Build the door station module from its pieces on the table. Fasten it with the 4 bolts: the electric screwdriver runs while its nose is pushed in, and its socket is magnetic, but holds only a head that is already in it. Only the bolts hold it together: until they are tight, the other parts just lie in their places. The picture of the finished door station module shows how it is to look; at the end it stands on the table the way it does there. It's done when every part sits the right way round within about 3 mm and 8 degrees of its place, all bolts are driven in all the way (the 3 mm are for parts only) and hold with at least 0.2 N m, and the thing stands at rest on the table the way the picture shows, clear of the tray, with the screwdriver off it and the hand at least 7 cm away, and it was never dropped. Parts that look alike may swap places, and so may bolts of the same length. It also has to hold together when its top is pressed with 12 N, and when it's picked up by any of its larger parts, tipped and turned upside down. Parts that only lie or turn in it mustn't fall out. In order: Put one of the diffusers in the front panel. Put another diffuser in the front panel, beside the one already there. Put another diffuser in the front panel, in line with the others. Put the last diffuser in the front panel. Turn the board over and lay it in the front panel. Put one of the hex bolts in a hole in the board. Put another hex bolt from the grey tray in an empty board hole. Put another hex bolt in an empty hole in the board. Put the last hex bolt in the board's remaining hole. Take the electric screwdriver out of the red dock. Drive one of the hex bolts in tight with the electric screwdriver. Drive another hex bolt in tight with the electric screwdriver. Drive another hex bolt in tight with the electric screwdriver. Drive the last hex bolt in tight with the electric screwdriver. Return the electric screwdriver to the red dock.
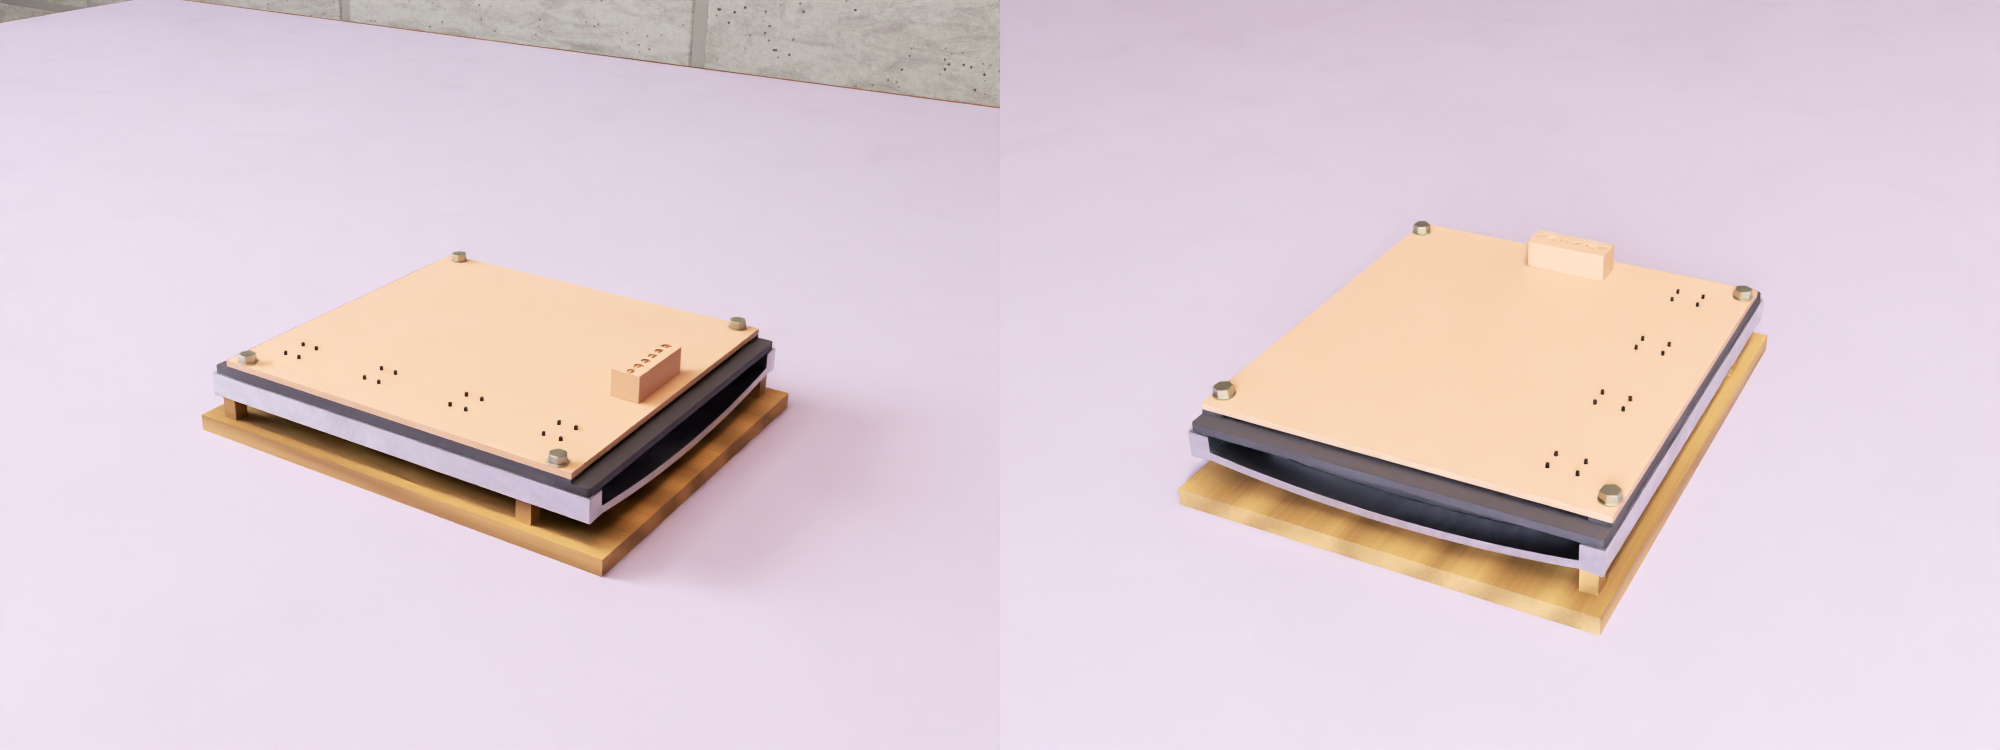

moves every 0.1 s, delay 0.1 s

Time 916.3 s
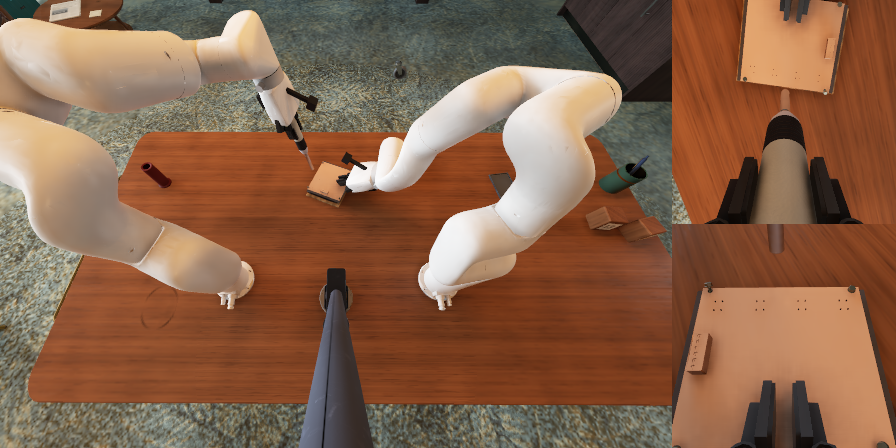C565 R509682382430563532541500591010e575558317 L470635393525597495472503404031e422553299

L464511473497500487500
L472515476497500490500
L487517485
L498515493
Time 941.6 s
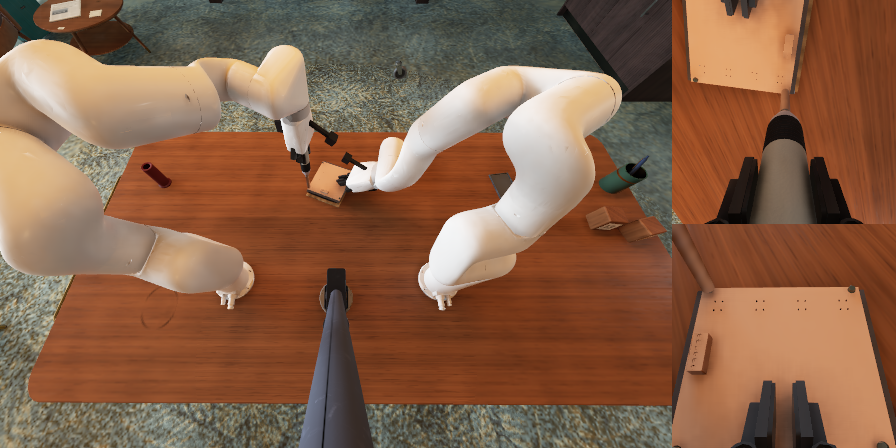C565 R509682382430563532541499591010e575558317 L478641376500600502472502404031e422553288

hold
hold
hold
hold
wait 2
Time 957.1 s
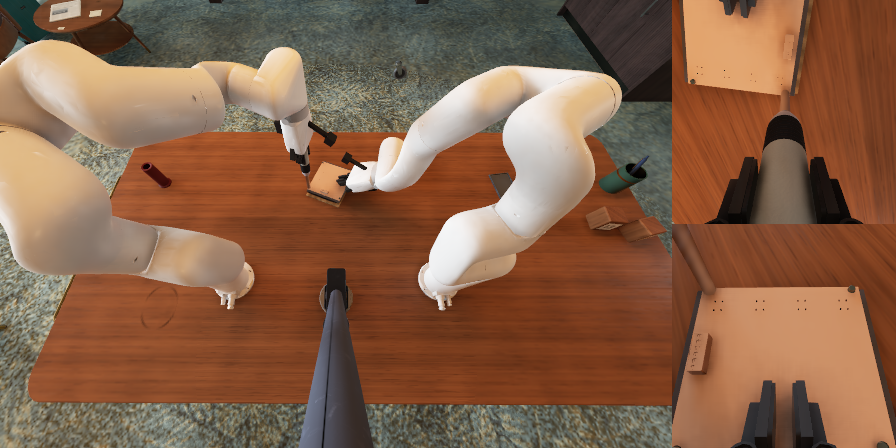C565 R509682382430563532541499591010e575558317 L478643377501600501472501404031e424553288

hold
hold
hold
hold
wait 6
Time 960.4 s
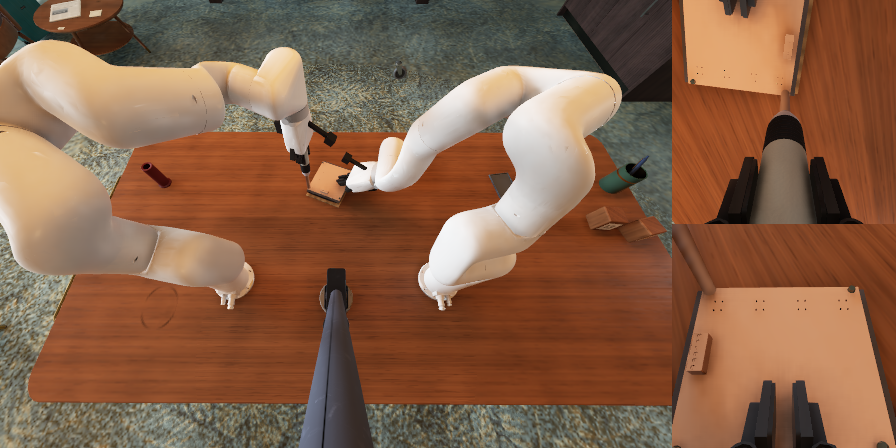C565 R509682382430563532541499591010e575558317 L478643377501600501472501404031e424553288

hold
hold
hold
hold
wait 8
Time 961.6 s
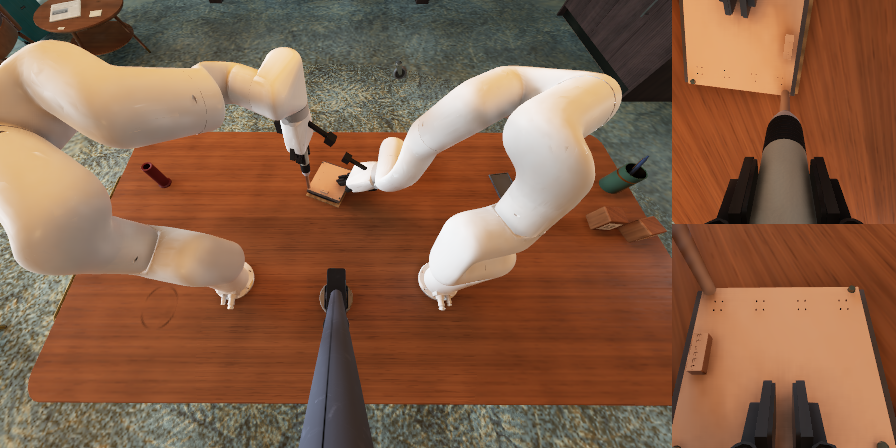C565 R509682382430563532541499591010e575558317 L478643377501600501472501404031e424553288

hold
hold
hold
hold
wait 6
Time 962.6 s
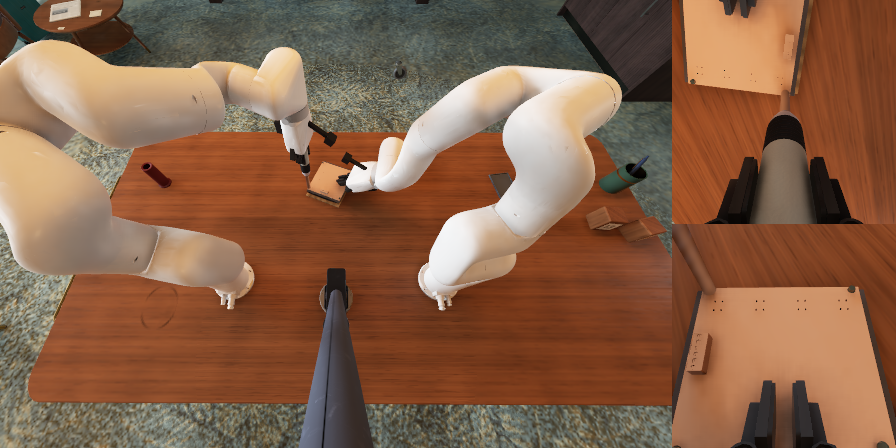C565 R509682382430563532541499591010e575558317 L478643377501600501472501404031e424553288

hold
hold
hold
hold
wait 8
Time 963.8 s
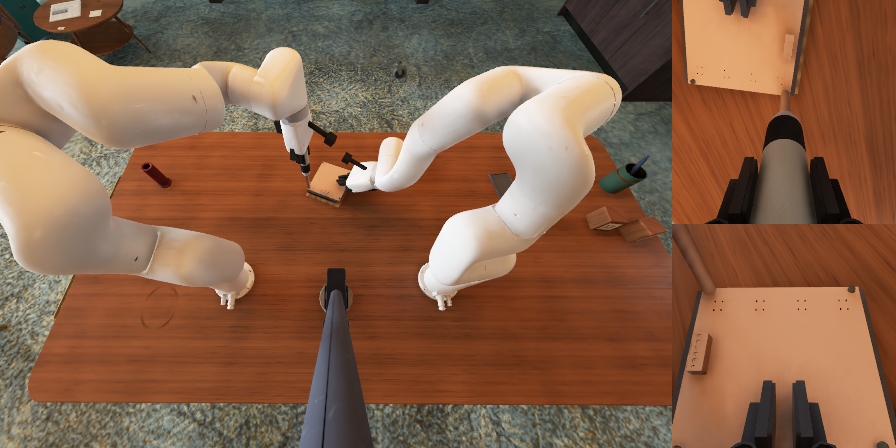C565 R509682382430563532541499591010e575558317 L478643377501600501472501404031e424553288

hold
hold
hold
hold
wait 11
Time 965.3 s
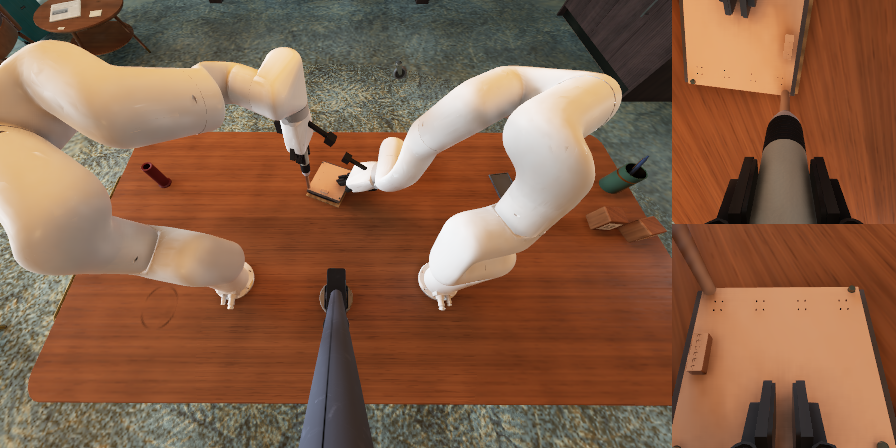C565 R509682382430563532541499591010e575558317 L478643377501600501472501404031e424553288

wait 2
L499499500
L500491500
L502484500
L505476499500500500500
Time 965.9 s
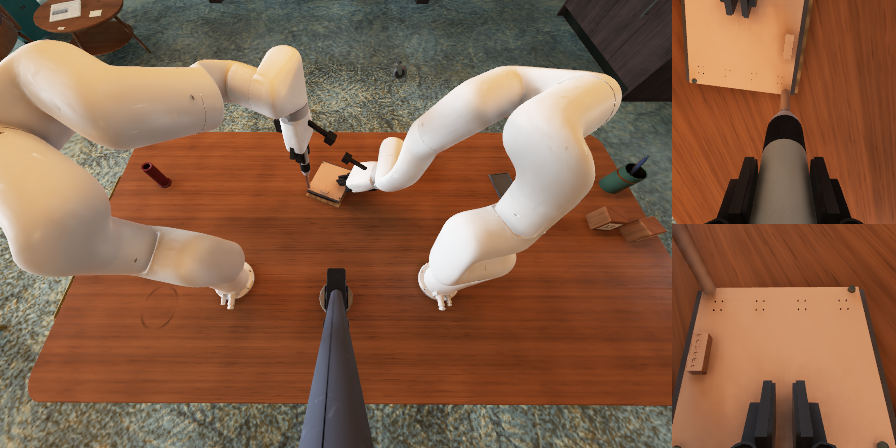C565 R509682382430563532541499591010e575558317 L478642377501600501472501404031e424553288

L516474495
L530479488
L541487483500500500500
L544493483
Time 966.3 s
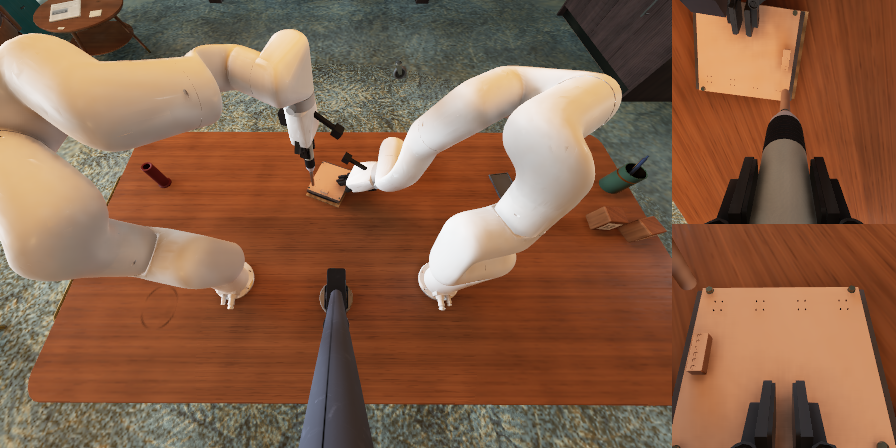C565 R508682382430563532541499591010e575558317 L485633374501600501472501404031e424553287

L543502483499500499500
L541508485
L529514489
L514517494
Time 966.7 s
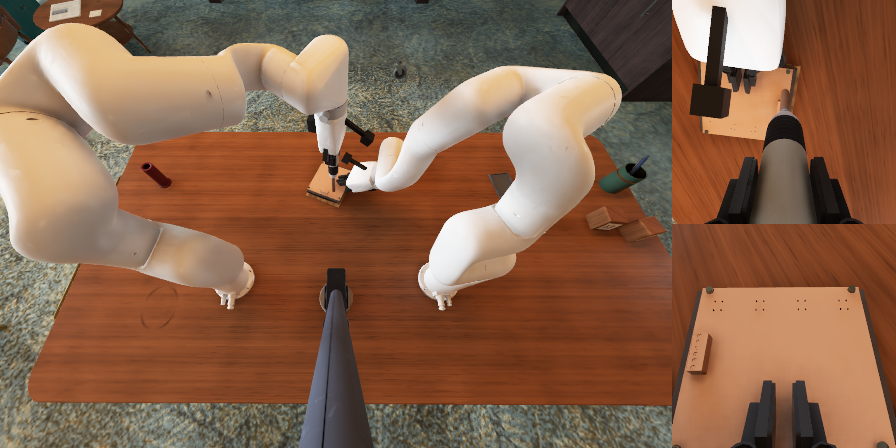C565 R509682382430563532541499591010e575558317 L503633367501600500472501404031e427553293

L503512499
L500506499
hold
hold
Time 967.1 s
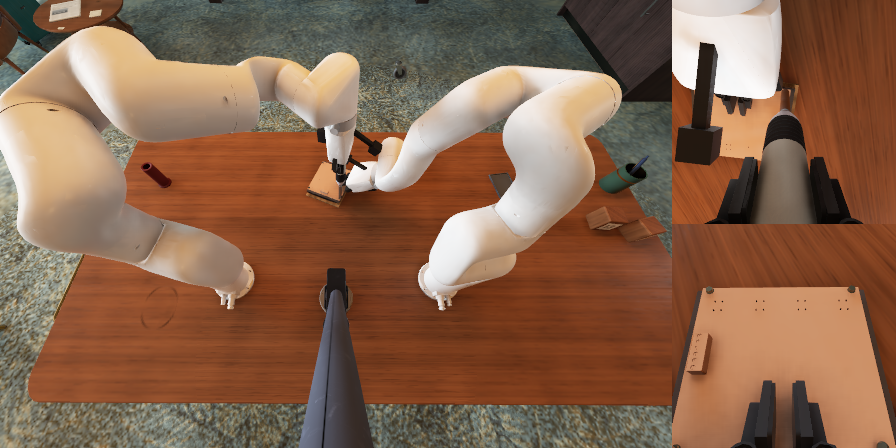C565 R509682382430563532541499591010e575558317 L506639365502600500472501404031e428553295

hold
hold
hold
hold
hold
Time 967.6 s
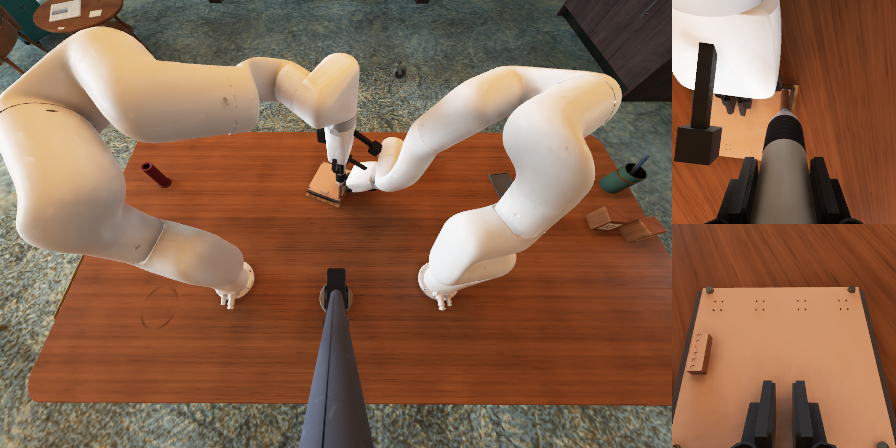C565 R509682382430563532541499591010e575558317 L506639365502600500472501404031e428553295

hold
hold
hold
hold
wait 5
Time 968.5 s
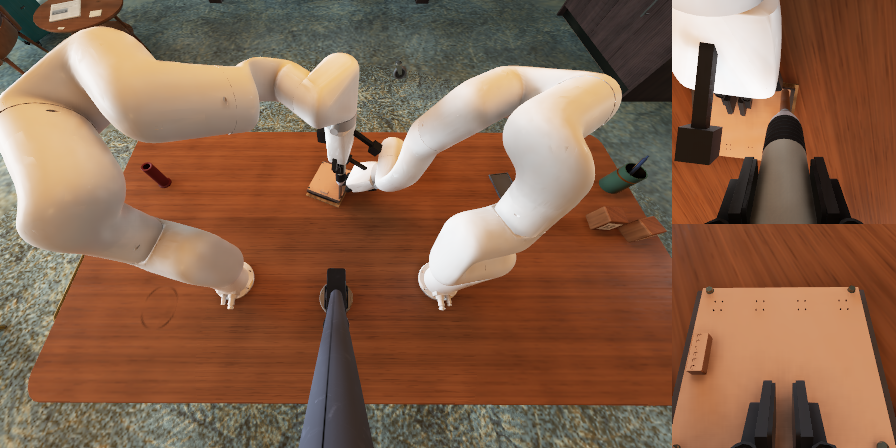C565 R509682382430563532541499591010e575558317 L506639365502600500472501404031e428553295

hold
hold
hold
hold
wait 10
